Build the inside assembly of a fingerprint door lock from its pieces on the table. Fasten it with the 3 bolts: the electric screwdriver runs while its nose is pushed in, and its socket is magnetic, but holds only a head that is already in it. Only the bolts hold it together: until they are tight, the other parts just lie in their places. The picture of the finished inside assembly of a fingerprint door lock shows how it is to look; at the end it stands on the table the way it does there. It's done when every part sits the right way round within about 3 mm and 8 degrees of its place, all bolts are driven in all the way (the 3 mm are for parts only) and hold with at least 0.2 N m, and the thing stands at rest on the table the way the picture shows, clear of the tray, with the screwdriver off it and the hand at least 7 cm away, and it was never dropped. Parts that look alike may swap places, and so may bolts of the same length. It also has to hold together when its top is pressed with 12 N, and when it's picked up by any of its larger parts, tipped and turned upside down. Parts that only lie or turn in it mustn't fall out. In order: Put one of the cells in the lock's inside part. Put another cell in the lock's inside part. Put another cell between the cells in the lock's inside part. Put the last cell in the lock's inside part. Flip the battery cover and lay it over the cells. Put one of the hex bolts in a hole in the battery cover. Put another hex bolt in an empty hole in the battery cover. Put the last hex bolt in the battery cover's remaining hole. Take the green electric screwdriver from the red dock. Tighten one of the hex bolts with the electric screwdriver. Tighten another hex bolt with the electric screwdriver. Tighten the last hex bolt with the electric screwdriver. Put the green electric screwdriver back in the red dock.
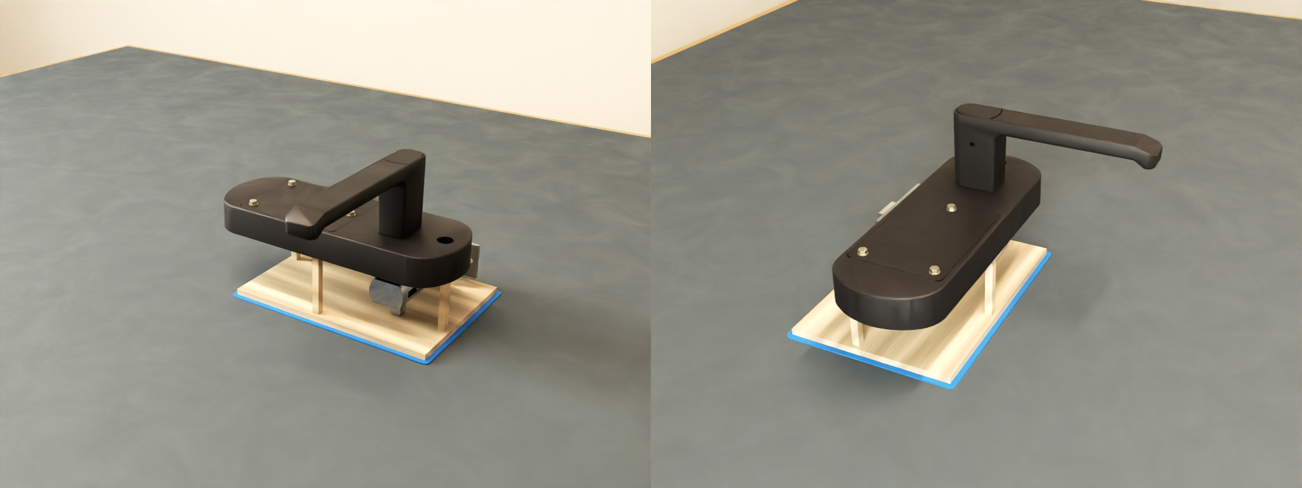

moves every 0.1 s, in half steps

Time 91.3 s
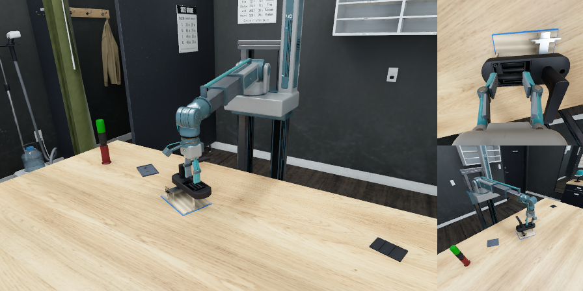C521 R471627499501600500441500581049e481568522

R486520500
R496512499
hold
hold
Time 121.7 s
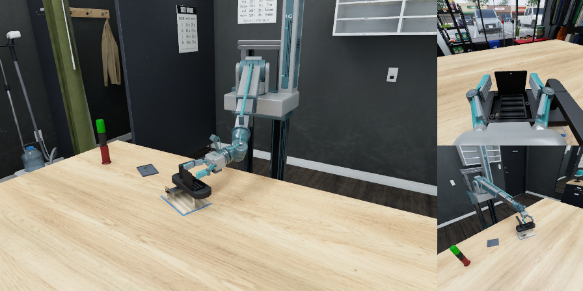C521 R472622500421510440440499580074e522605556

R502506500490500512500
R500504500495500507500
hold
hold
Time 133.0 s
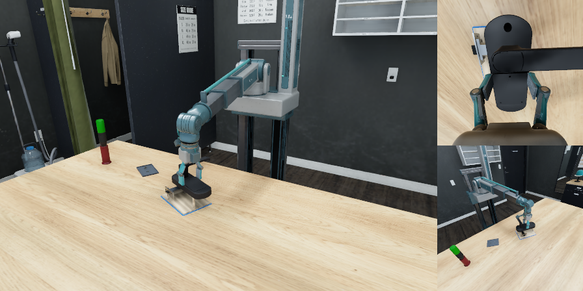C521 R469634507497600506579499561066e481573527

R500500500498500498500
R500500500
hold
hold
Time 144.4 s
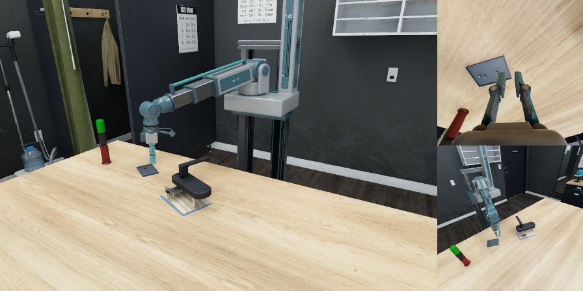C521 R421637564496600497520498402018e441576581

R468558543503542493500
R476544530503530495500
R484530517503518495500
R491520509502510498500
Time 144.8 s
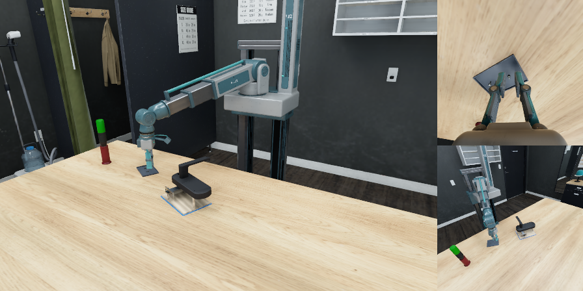C521 R417646569499600499500499400018e436583585

R497510505
hold
hold
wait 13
R500500500500500500493
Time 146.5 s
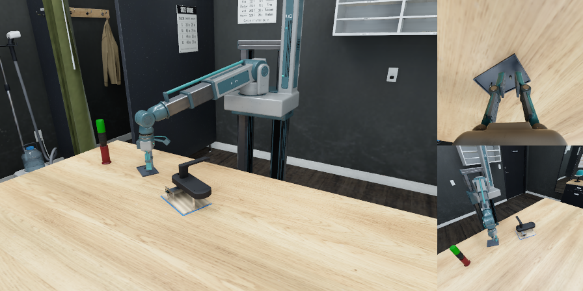C521 R416647570500600500498500400018e435584585

R500504500500498500500
R500506500500496500500
R500512500500492500500
R500516500500492500500
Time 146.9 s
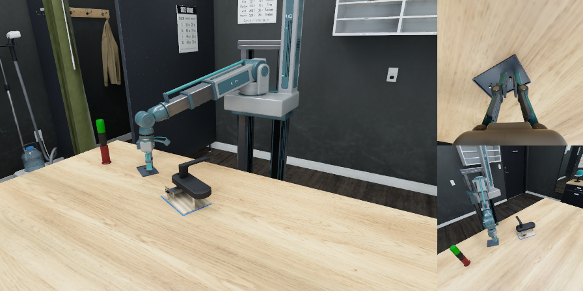C521 R416648570500600500500500400011e435585585

R500520500500492500500
R500518500
R500514500
R500510500
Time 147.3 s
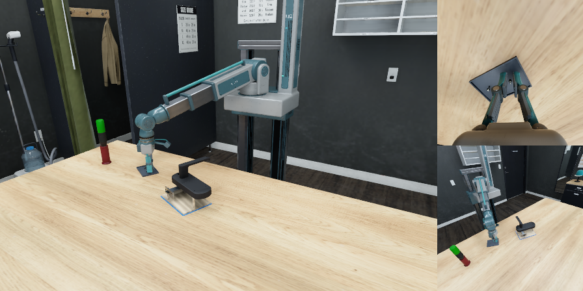C521 R416651570500600500504500400011e435588585

hold
R500502500500498500489
hold
hold
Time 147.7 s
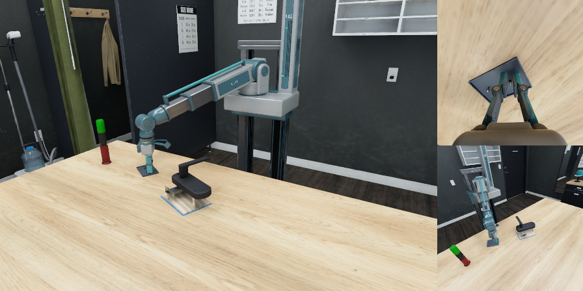C521 R416651570500600500504500400007e435588585

hold
hold
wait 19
R500498500
R500496500
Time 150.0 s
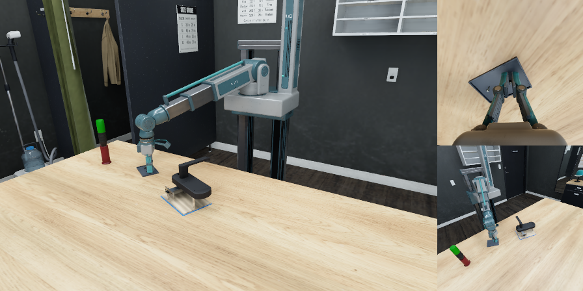C521 R416651570500600500504500400006e435588585

R500488500
R502478498
R508464487499502494500
R520450473496506486500
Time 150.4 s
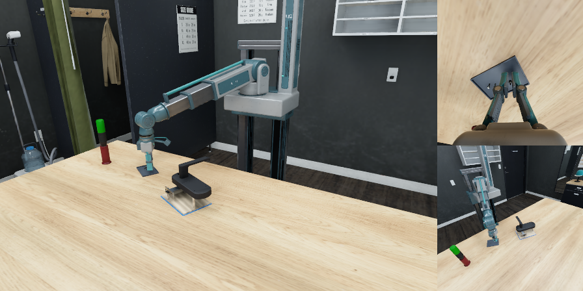C521 R417647569501600499504499400006e435585585

R535438452492508477500
R548430434489510469500
R560424420488510461500
R567424411487512457500
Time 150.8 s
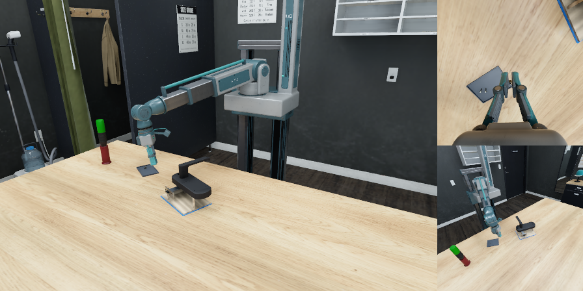C521 R425636558518598493497494400006e433577579

R569426408487512455500
R569430408487512455500
R568432406487512454500
R568436402489512453500
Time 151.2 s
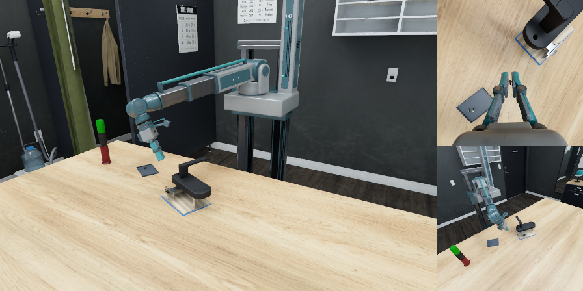C521 R437624543541590484488488401006e431570569

R567438400488512451500
R567440400490512449500
R569442398490512449500
R569446398490512447500
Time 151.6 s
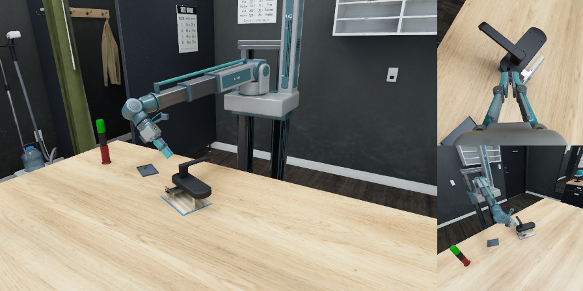C521 R448614526563574476478488403006e429569558

R571454396490510447500
R572464394491510445500
R574482393491510445500
R576498391493508444500
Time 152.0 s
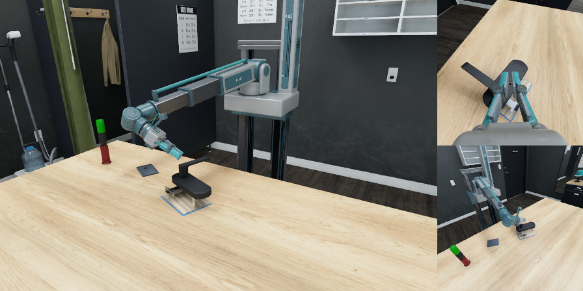C521 R461608508581550469469492405006e430575546

R571524400494508448500
R563548411495506454500
R548568434496504464500
R533580452498502474500
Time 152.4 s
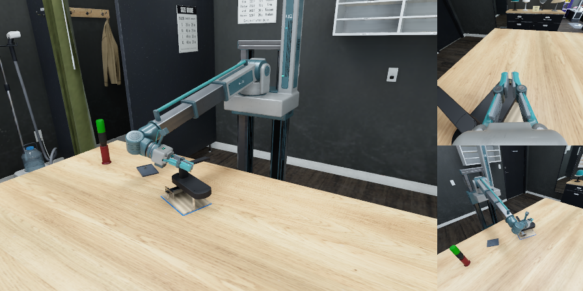C521 R470614495589529466466497406006e434592533

R518578471498502484500
R510568484499502492500
R505552493
R503536495
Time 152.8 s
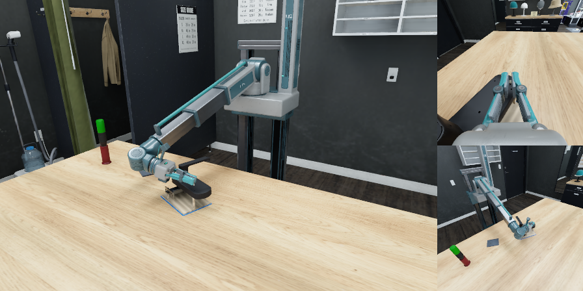C521 R472627491591522465464499407006e435606530

R502522498
hold
hold
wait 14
R500502500
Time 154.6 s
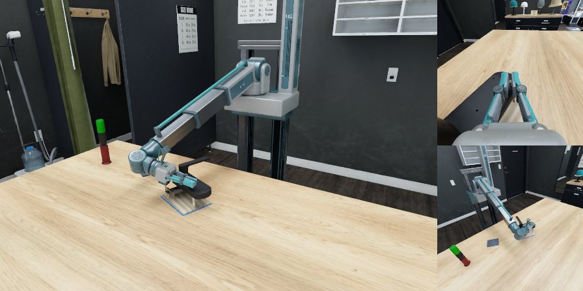C521 R473629491591523465464499407006e435608530

R500504500
R500508498
R500510498
R502510498
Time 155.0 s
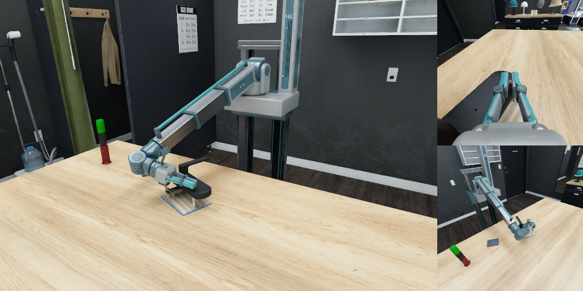C521 R472630491591523465464499407006e435609530

R502508500
R500508500
R500506500
R500506500
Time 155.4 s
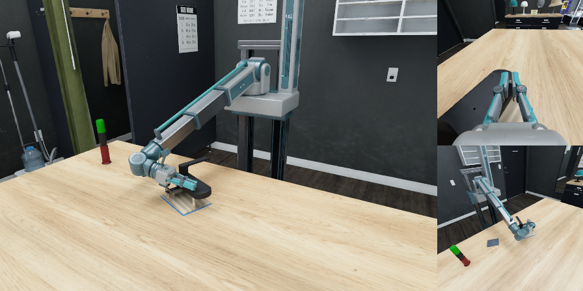C521 R473631491591523465464499407006e435610529

R500506500
R500506500
R500506500
R500506500
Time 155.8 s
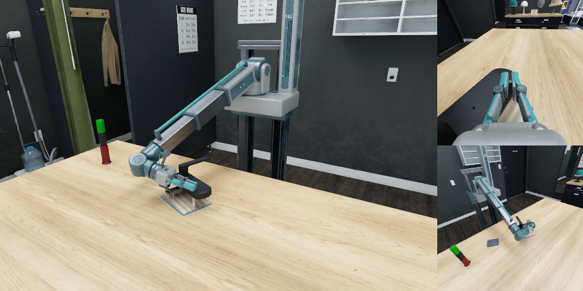C521 R473632491591523465464499407006e435611529

hold
R500504500
hold
hold
hold
R500500500500500500500
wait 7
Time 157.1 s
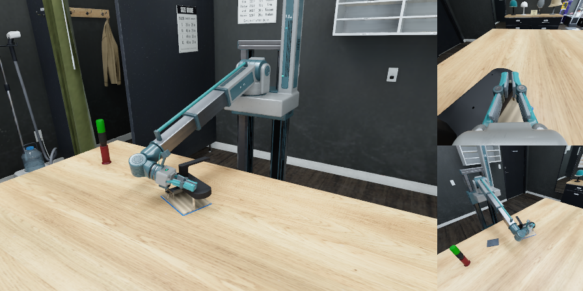C521 R473632491591522465464499407006e435612529

R500500500500500500514
R500500500500500500512
hold
hold
